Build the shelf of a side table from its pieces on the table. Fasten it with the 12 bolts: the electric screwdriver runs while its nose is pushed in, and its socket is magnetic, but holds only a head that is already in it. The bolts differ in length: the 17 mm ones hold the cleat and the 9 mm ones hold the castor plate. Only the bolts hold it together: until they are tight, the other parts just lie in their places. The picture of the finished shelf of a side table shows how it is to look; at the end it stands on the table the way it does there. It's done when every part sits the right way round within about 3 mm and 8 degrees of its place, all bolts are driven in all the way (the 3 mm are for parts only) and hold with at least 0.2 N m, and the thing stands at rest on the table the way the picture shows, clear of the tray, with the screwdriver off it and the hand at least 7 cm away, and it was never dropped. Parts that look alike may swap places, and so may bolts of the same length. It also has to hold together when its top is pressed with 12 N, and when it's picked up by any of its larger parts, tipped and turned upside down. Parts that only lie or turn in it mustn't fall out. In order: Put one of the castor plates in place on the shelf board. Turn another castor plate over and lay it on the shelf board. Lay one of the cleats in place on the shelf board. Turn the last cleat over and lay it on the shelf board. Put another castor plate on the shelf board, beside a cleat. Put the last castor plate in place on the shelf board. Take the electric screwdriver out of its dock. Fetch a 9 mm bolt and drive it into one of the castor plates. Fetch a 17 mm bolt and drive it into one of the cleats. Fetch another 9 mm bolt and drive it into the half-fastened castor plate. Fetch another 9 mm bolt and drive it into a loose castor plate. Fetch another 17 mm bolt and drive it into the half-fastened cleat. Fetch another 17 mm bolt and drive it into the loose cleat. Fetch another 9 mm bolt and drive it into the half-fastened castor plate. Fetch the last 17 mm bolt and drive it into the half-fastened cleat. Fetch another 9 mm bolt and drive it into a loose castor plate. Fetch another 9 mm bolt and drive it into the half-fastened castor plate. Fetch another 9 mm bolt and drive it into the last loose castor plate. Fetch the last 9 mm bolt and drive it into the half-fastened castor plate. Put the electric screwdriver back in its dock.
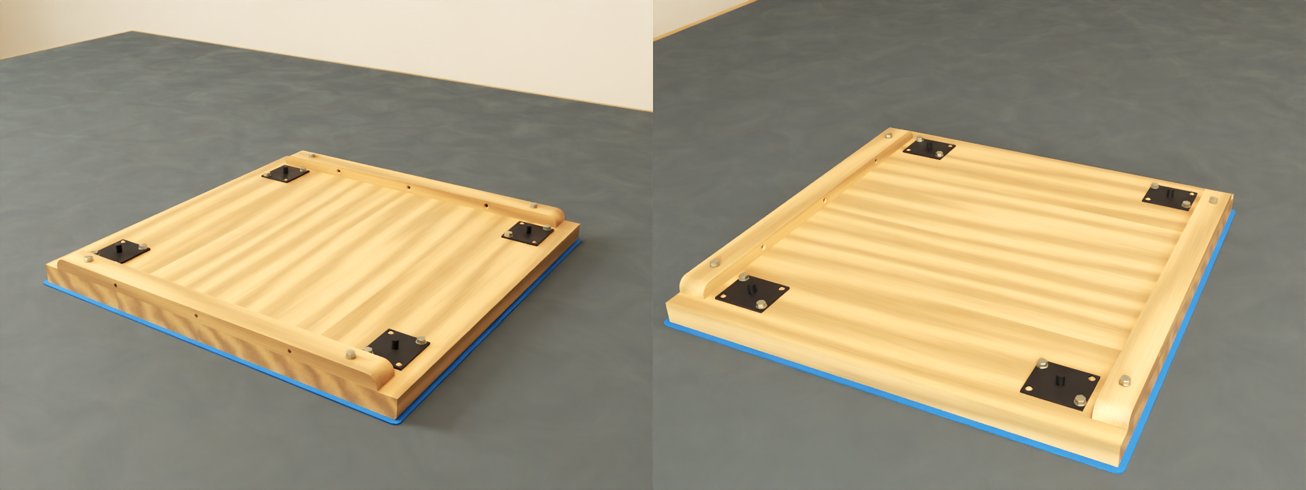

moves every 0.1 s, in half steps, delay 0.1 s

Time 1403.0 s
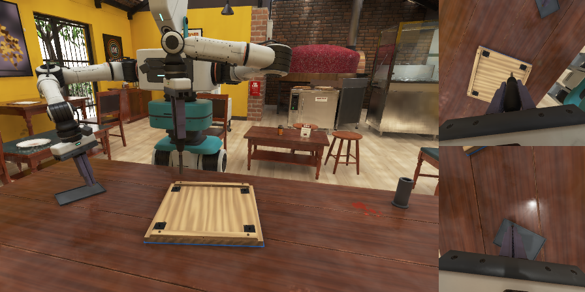C518 R389598445521597508454517413001e330509499 L464551436498600503457496590030e538493442

R614488479494476454500
R610488478492478455500
R606488479490478455500
R606488477488480453500e533548482
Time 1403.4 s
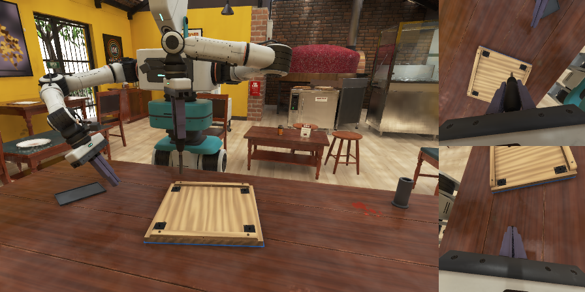C518 R414594441552585511479525406001e335517495 L464551436498600503457496590030e538493442

R608488479488482453500
R606488481486484454500
R603488486482484455500
R601484484480486455500
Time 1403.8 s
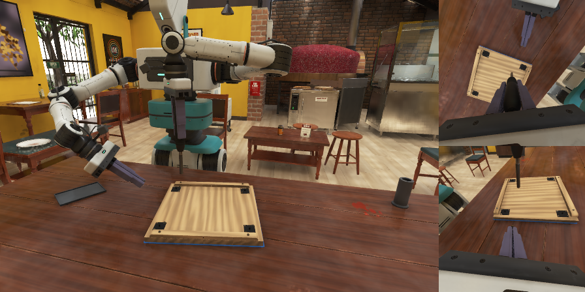C518 R437590438577563513501519402001e344529491 L464551436498600503457496590030e539493442

R598484482482490456500
R593488485485492462500
R582492491486494470500
R564494495490498479500
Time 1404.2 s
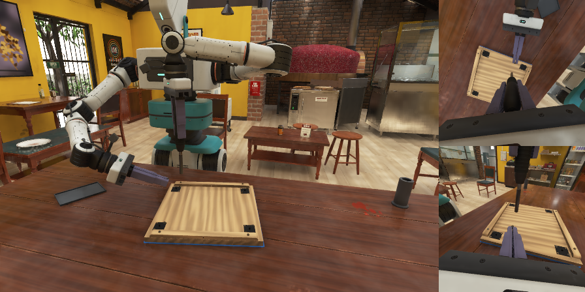C518 R457586435591538514513505401001e358543489 L464551436498600503457496590030e539493442

R546498496494500489500
R528500499
R514500501
hold
